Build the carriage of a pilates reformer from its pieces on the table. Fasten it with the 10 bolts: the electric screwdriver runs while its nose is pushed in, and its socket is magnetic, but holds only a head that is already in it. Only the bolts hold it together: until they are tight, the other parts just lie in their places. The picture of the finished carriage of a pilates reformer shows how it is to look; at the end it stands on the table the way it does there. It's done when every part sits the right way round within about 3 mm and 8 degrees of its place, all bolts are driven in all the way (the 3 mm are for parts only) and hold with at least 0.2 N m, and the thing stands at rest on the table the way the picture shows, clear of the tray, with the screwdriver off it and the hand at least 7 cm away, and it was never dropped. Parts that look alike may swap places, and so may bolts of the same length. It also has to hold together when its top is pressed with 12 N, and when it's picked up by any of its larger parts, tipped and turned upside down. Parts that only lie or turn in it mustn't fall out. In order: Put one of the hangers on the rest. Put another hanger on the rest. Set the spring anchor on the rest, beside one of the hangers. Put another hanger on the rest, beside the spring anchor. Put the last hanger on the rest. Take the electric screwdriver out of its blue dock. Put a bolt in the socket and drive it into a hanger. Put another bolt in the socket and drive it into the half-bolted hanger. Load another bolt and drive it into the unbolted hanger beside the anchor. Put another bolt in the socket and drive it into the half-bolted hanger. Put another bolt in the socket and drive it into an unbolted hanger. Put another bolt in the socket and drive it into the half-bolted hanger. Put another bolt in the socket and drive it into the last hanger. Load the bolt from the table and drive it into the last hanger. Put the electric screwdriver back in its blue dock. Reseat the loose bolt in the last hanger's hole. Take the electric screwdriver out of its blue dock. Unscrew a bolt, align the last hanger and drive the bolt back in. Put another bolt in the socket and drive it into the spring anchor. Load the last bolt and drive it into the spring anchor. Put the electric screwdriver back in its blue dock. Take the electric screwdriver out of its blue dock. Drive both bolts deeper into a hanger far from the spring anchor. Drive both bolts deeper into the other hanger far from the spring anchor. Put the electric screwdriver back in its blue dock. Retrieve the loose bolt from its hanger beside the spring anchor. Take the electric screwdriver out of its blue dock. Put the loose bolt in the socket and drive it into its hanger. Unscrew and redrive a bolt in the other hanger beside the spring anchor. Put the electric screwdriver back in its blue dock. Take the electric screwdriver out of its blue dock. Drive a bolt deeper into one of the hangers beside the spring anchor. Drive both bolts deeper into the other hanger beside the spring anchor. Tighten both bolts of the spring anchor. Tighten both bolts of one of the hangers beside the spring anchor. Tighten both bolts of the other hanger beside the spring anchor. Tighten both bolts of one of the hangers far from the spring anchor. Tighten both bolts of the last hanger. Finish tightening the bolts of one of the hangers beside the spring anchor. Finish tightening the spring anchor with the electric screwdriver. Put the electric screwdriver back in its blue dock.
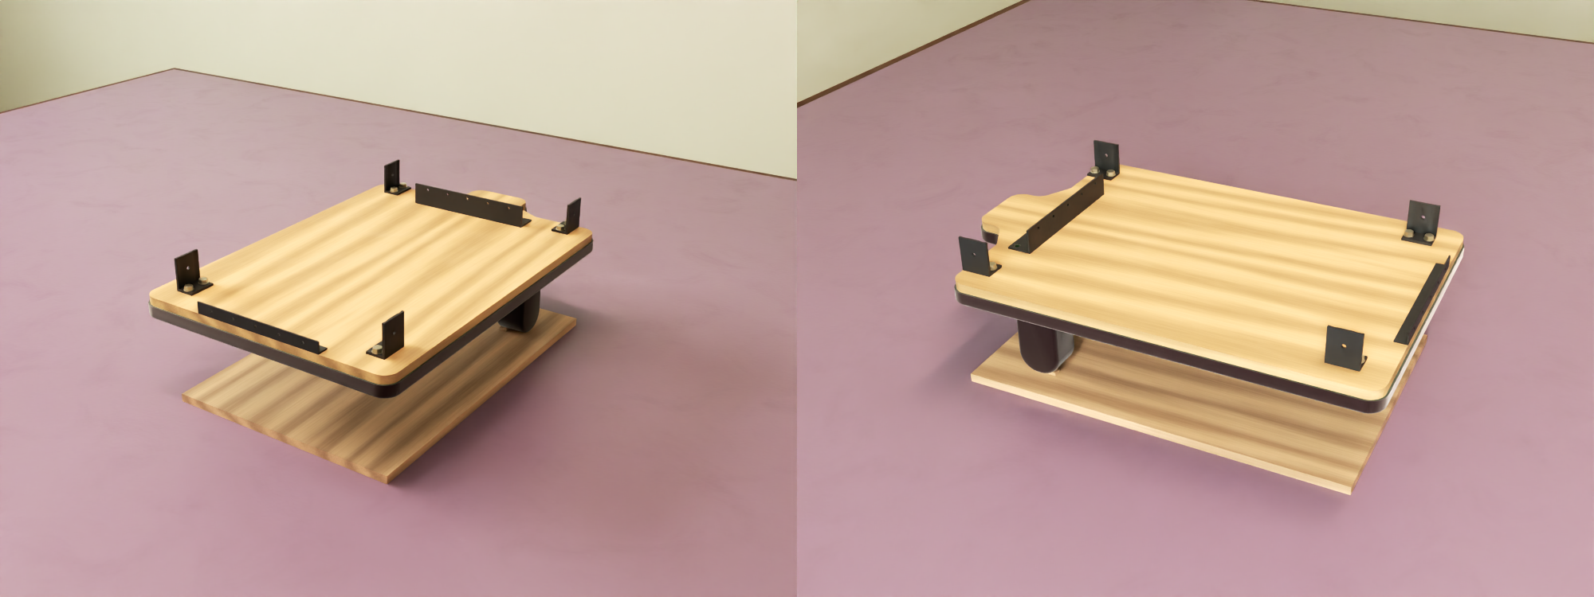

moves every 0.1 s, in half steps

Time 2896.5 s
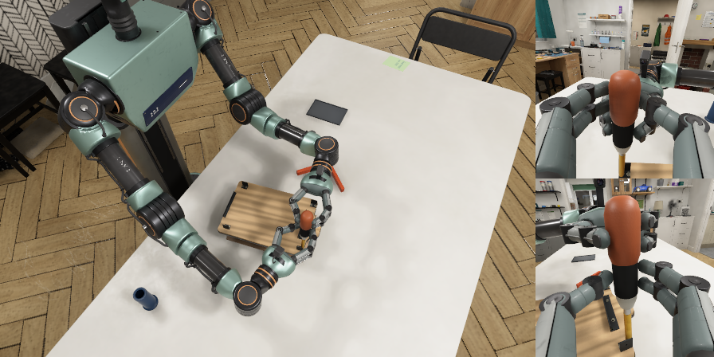C556 R515721355562504578578499438028t500478645i512523647m488523647e419705362 L516710358470501405405500530027t500522645i512478646m488478646e473711465

R498494504t500491500i500507500m500507500
L498492504
R498496504t500494501
R498494504i500501500 Lm500525490
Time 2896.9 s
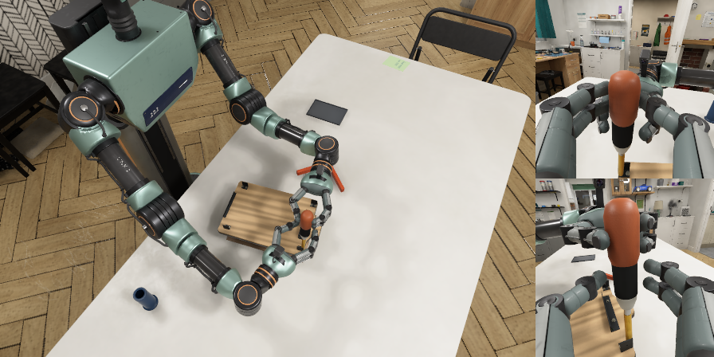C556 R515721355562504578578499438043t500470645i512530647m488529647e419705362 L517709358470501405405500530027t500521645i512478646m488478646e473711465

R498492504 L498490504
R496492505 L496488505
R496492505 L495488504
R498492504500502500500 L497494502500502500500
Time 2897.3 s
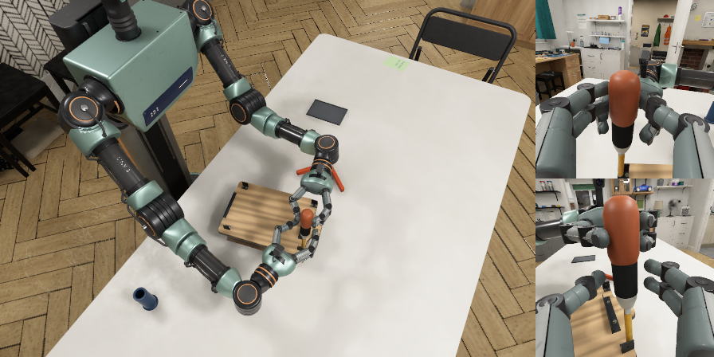C556 R515720356562504578578499438044t500469646i512530647m488530647e419706362 L516708358470501405405500530027t500521645i512478646m488478646e473711465

R497492502500506500500 L500492503500506500500
R497492502500508500500 L502490503500508500500
R496492505499508498500 L500490503500508500500
hold
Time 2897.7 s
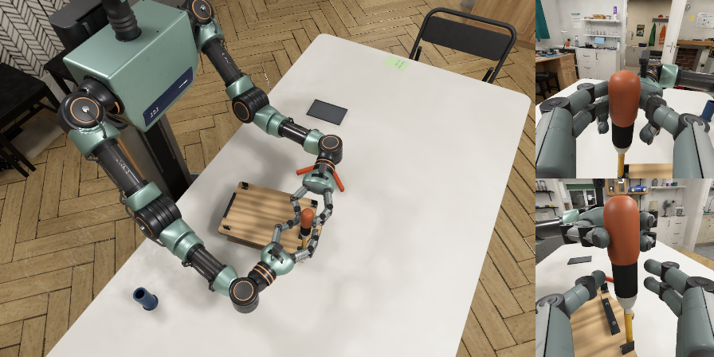C556 R515719356566504575575499434044t500469646i512530647m488530647e415710363 L517707358465501406406500535027t500521645i512478646m488478646e476708464

R498496504500502500500 L498494504
hold
L500496503
hold
